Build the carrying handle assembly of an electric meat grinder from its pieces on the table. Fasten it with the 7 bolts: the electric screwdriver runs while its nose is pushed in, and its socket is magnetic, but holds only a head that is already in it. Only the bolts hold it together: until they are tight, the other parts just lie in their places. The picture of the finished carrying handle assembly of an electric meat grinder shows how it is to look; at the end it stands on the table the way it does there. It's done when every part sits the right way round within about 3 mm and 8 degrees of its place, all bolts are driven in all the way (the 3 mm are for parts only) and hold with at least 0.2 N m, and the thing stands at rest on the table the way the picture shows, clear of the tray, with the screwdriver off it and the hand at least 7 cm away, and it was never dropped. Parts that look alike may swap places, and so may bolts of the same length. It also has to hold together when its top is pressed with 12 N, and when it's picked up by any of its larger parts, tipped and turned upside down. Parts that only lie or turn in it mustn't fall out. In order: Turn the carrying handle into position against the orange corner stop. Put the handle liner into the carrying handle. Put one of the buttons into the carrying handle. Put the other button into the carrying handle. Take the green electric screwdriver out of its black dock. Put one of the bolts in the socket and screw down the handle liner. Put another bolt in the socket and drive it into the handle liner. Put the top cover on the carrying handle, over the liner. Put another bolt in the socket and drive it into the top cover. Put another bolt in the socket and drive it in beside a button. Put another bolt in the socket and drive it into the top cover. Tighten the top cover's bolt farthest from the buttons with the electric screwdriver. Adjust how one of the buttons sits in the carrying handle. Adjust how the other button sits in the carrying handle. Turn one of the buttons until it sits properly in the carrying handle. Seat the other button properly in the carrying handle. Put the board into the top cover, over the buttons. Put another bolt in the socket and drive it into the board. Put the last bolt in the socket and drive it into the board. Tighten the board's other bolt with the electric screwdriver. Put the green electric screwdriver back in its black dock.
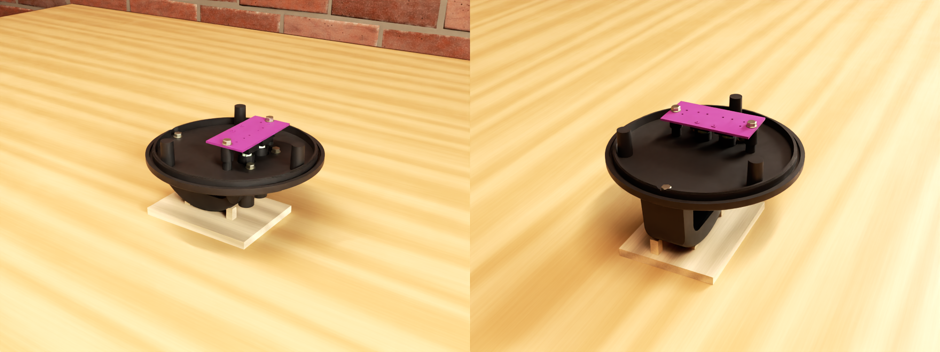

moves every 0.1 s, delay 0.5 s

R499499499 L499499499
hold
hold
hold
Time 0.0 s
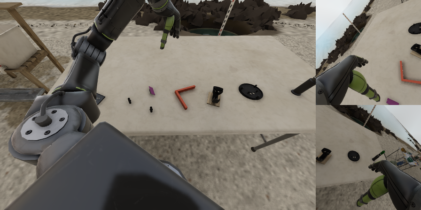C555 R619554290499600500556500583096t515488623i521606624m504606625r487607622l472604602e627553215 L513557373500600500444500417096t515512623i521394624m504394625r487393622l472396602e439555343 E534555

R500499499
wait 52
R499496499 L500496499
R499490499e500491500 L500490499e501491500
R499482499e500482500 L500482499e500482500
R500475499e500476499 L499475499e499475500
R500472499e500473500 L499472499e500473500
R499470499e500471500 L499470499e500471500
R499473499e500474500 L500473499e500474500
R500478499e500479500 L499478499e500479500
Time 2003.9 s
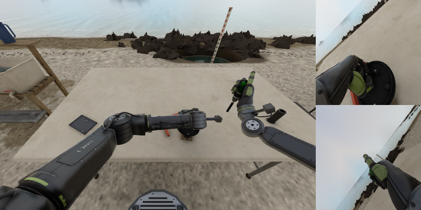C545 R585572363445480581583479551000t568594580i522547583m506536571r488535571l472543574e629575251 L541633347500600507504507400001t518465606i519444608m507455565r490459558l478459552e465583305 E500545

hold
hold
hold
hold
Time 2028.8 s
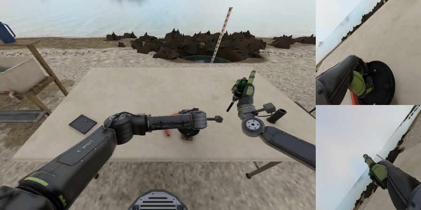C545 R585571363445480581583479551000t568594580i522547583m506536571r488535571l472543574e629575251 L541633346500600507502507400006t518468607i518438608m506457574r490460566l479461560e465583305 E500545

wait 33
Lt500497500i501504500
Lt500495500i501506500
hold
Li500506500
Lt500502499i500502499
L499499499t500499498i500504497m500500498r500499498l500500498
Lt500498497m500500497r500500497
Lt501496498i501504498m500500497l501500497
Lm500500497r500500497
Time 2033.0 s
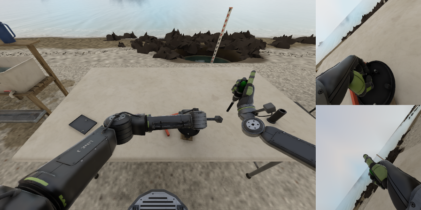C545 R585571363445480581583479551000t568594580i522547583m506536571r488535571l472543574e629575251 L541633346500600507502507400000t518465607i519442609m506456574r490460566l479461560e465583305 E500545

Lm500500497r500500497l501499497
Lt500496498m500500497
Lm500500497r500500497l500500498
Lm500500497l500500498
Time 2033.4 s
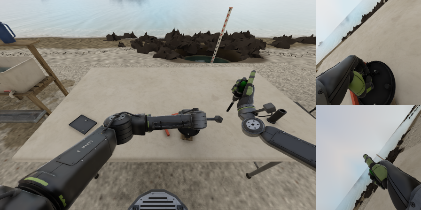C545 R585571363445480581583479551000t568594580i522547583m506536571r488535571l472543574e629575251 L541633346500600507502507400001t518466606i519444608m507456572r490460564l479461558e465583305 E500545

Lm500500497r499499498
Lm500499498l500499499
Ll500499499
Lr500499499
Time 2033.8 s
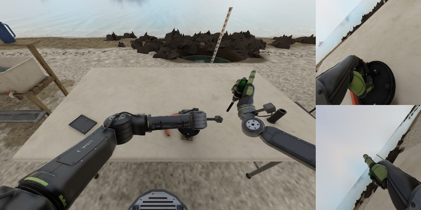C545 R585571363445480581583479551000t568594580i522547583m506536571r488535571l472543574e629575251 L541633346500600507502507400001t518466606i519444608m507456568r491460561l479460555e465583305 E500545

L499498499
L499497499r500499499
hold
L499497499
L499497499
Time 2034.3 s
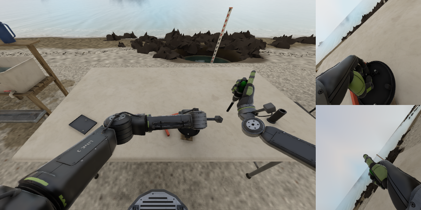C545 R585571363445480581583479551000t568594580i522547583m506536571r488535571l472543574e629575251 L541633346500600507502507400001t518466606i519444608m507455565r490459558l479459553e465583305 E500545

hold
hold
hold
hold
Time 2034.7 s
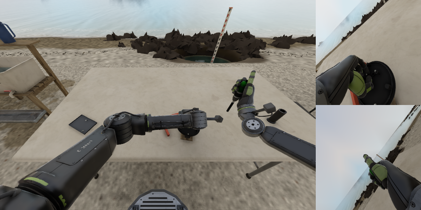C545 R585571363445480581583479551000t568594580i522547583m506536571r488535571l472543574e629575251 L541632346500600507502507400001t518466606i519444608m507455565r490458557l479459552e465583305 E500545

hold
hold
hold
hold
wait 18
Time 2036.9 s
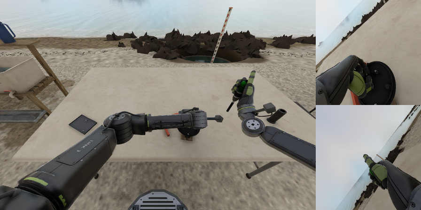C545 R585571363445480581583479551000t568594580i522547583m506536571r488535571l472543574e629575251 L541632346500600507502507400001t518466606i519444608m507455565r490458557l479459552e465582305 E500545

hold
hold
hold
hold
hold
Lt501496499
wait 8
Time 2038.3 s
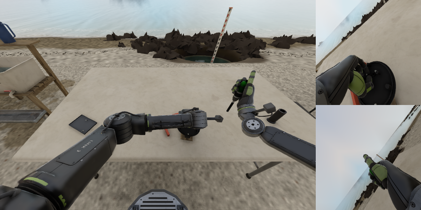C545 R585571363445480581583479551000t568594580i522547583m506536571r488535571l472543574e629575251 L541632346500600507502507400001t518465607i519444608m507455565r490458557l479459552e465582305 E500545

hold
L499498499
hold
L499497499
L499497499
L499497499
L499497500
hold
L499498499t500497498
hold
Lt500496498
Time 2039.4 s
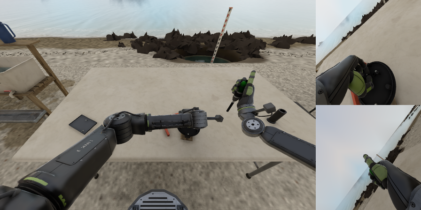C545 R585571363445480581583479551000t568594580i522547583m506536571r488535571l472543574e629575251 L541632346500600507502507400001t518465607i519444608m507455565r490458557l479459552e465582305 E500545

hold
hold
hold
hold
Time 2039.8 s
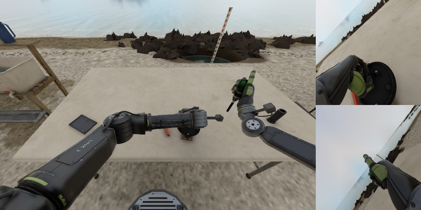C545 R585571363445480581583479551000t568594580i522547583m506536571r488535571l472543574e629575251 L541631346500600507502507400001t518466607i519444608m507455565r490458557l479459552e465582305 E500545

hold
hold
hold
hold
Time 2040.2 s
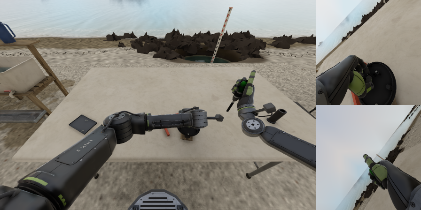C545 R585571363445480581583479551000t568594580i522547583m506536571r488535571l472543574e629575251 L541631346500600507502507400001t518466607i519444608m507455565r490458557l479459552e465582305 E500545

hold
hold
hold
hold
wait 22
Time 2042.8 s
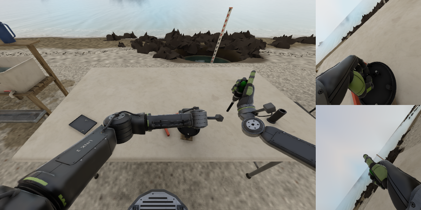C545 R585571363445480581583479551000t568594580i522547583m506536571r488535571l472543574e629575251 L541631346500600507502507400001t518466607i519444608m507455565r490458557l479459552e465582305 E500545

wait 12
L500499498
L500499497
hold
L499499497
hold
hold
hold
hold
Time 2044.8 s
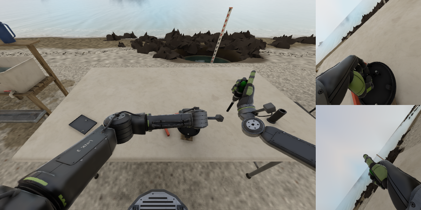C545 R585571363445480581583479551000t568594580i522547583m506536571r488535571l472543574e629575251 L542631346500600507502507400001t518465606i519444608m507455565r490458557l479459552e465582305 E500545

hold
hold
hold
hold
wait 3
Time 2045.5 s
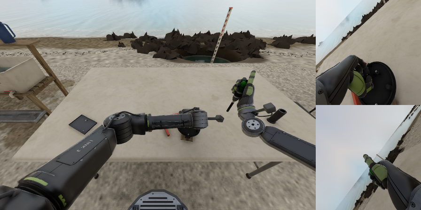C545 R585571363445480581583479551000t568594580i522547583m506536571r488535571l472543574e629575251 L542631346500600507502507400001t518465606i519444608m507455565r490458557l479459552e465582305 E500545

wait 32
L498498500
hold
L499499500
L499499501
Le501496501
hold
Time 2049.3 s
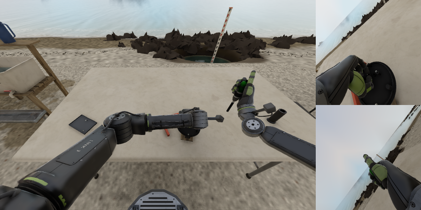C545 R585571363445480581583479551000t568594580i522547583m506536571r488535571l472543574e629575251 L541631346500600507502507400001t518465607i519444608m507455565r490458557l479459552e465582305 E500545

hold
hold
hold
hold
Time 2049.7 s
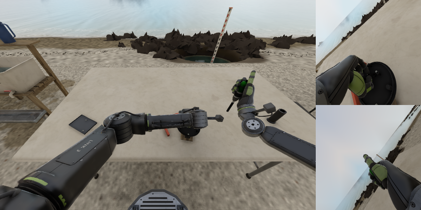C545 R585571363445480581583479551000t568594580i522547583m506536571r488535571l472543574e629575251 L541631346500600507502507400001t518465606i519444608m507455565r490458557l479459552e465582305 E500545

hold
hold
hold
hold
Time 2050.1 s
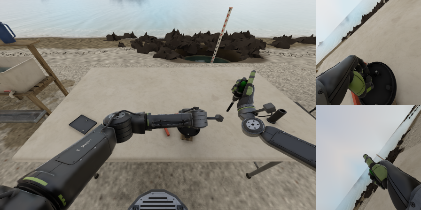C545 R585571363445480581583479551000t568594580i522547583m506536571r488535571l472543574e629575251 L541631346500600507502507400001t518465606i519444608m507455565r490458557l479459552e465581306 E500545

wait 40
L499499500500502500500
L499499500500503500500
L498499499500503500500
L498499499500503500500
hold
L499499499500502500500
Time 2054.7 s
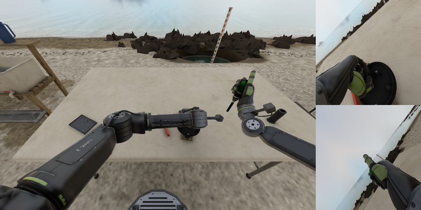C545 R585571363445480581583479551000t568594580i522547583m506536571r488535571l472543574e629575251 L541631346500600507501507400001t518465606i519444608m507455565r490458557l479459552e465581306 E500545

L500499499501503500500
L500498499501503500500
L499498500500503499500
L499498500500503499500
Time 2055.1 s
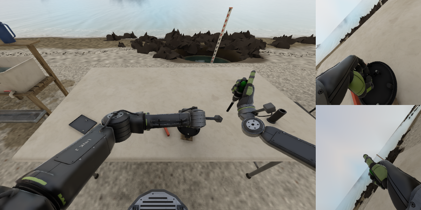C545 R585571363445480581583479551000t568594580i522547583m506536571r488535571l472543574e629575251 L541631347500600507497507400001t518465606i519444608m507455565r490458557l479459552e464581306 E500545

hold
L499499499
hold
hold
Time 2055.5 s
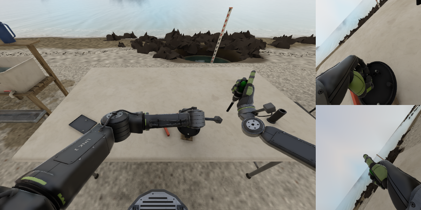C545 R585571363445480581583479551000t568594580i522547583m506536571r488535571l472543574e629575251 L541631347500600507493507400001t518465606i519444608m507455565r490458557l479459552e463581306 E500545

hold
hold
hold
hold
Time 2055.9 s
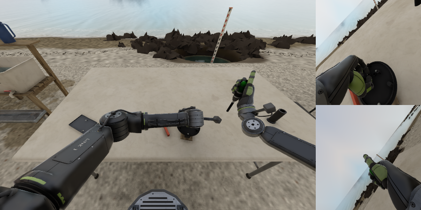C545 R585571363445480581583479551000t568594580i522547583m506536571r488535571l472543574e629575251 L541631347501600507492507401001t518465606i519444608m507455565r490458557l479459552e462581306 E500545

hold
hold
hold
hold
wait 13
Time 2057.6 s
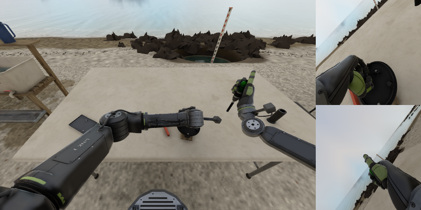C545 R585571363445480581583479551000t568594580i522547583m506536571r488535571l472543574e629575251 L541631347501600507492507401001t518465606i519444608m507455565r490458557l479459552e462581306 E500545

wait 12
L499499498
hold
L500499497
hold
hold
L499498498
hold
hold
hold
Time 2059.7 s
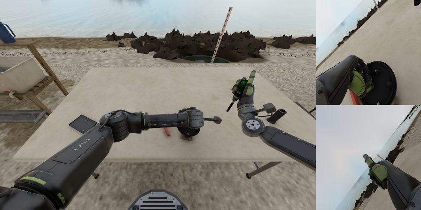C545 R585571363445480581583479551000t568594580i522547583m506536571r488535571l472543574e629575251 L542631346501600507492507401001t518465606i519444608m507455565r490458557l479459552e462581306 E500545

hold
hold
hold
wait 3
L499499499
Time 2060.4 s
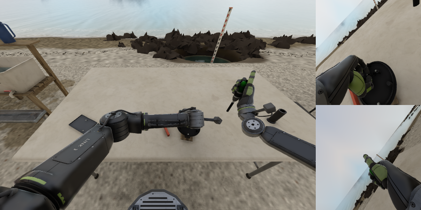C545 R585571363445480581583478551000t568594580i522547583m506536571r488535571l472543574e629575251 L542631346501600507492507401001t518465606i519444608m507455565r490458557l479459552e462581306 E500545

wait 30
L499498500
hold
L499498500
L499498500
hold
hold
L498499500
hold
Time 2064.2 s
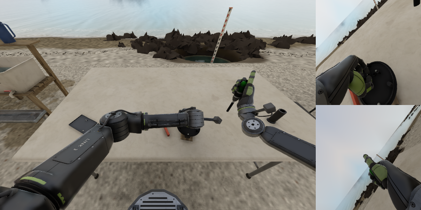C545 R585571363445480581583479551000t568594580i522547583m506536571r488535571l472543574e629575251 L542631346501600507492507401001t518465606i519444608m507455565r490458557l479459552e462581306 E500545

hold
hold
hold
hold
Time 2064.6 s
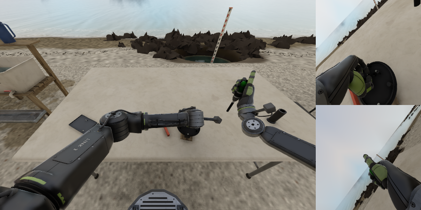C545 R585571363445480581583479551000t568594580i522547583m506536571r488535571l472543574e629575251 L542631347501600507492507401001t518465606i519444608m507455565r490458557l479459552e462581306 E500545

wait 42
L499498499500502500500
L499498499500503500500
L499498499500503500500
L499498499500502500500
L499498500500502500500
L499498500500503500500
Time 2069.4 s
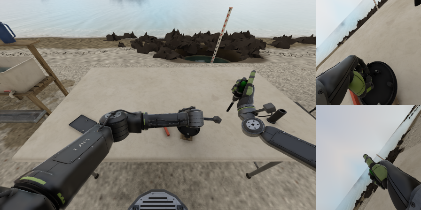C545 R585571363445480581583479551000t568594580i522547583m506536571r488535571l472543574e629575251 L541631347501600507491507401001t518465606i519444608m507455565r490458557l479459552e462581307 E500545

L499499499500503500500
L499499499500503500500
L499499500500503500500
hold
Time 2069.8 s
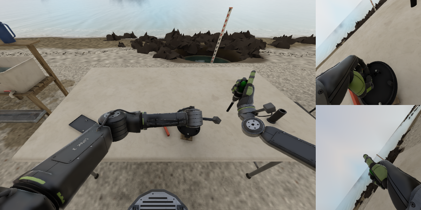C545 R585571363445480581583479551000t568594580i522547583m506536571r488535571l472543574e629575251 L541631347501600507487507401001t518465606i519444608m507455565r490458557l479459552e461581307 E500545

Lt500497498
hold
hold
hold
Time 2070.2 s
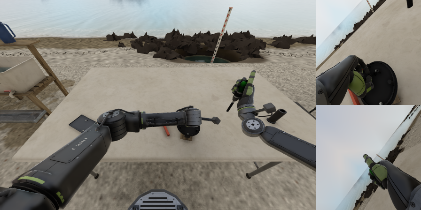C545 R585571363445480581583479551000t568594580i522547583m506536571r488535571l472543574e629575251 L541631347501600507483507402001t518465606i519444608m507455565r490458557l479459552e460581307 E500545

hold
hold
L499499499500501500500
hold
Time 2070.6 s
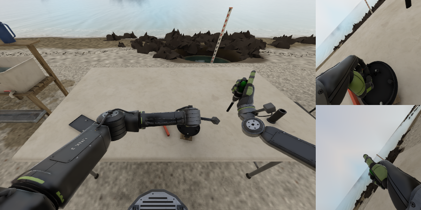C545 R585571363445480581583479551000t568594580i522547583m506536571r488535571l472543574e629575251 L541631347501600507482507402001t518466606i519444608m507455565r490458557l479459552e459581307 E500545

hold
L499498499
hold
hold
hold
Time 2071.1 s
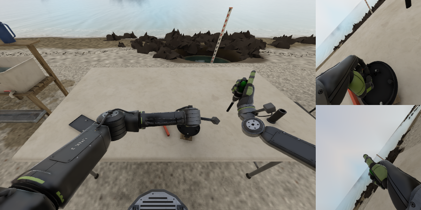C545 R585571363445480581583479551000t568594580i522547583m506536571r488535571l472543574e629575251 L541631347501600507481507402001t518466606i519444608m507455565r490458557l479459552e459581307 E500545

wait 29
Li501504497
L499499498
hold
L499498497t500497499
L499498497
hold
L499499498i500504498
